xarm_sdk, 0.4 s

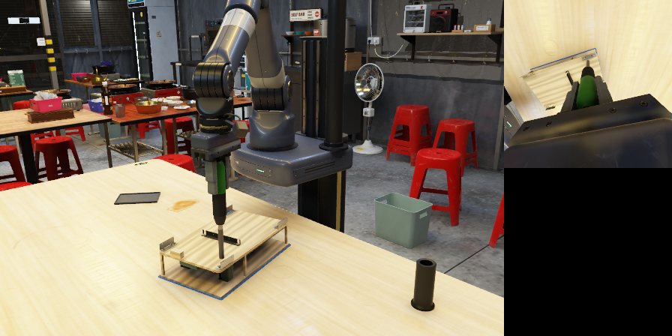R 468 308 1010, 0 0 -100, 95 32 0, 30. Base. Camera 979 1099 1332, -58 -76 -29, -79 61 -3
arm.set_servo_cartesian([467.6, 307.9, 1010.1, 179.9, 0.3, 108.5])
arm.set_gripper_position(230)
base.move(0.0, 0.0, 0.0)

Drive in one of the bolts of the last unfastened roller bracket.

arm.set_servo_cartesian([465.0, 305.5, 1001.1, 180.0, 0.3, 108.5])
arm.set_gripper_position(0)
base.move(0.0, 0.1, 0.0)
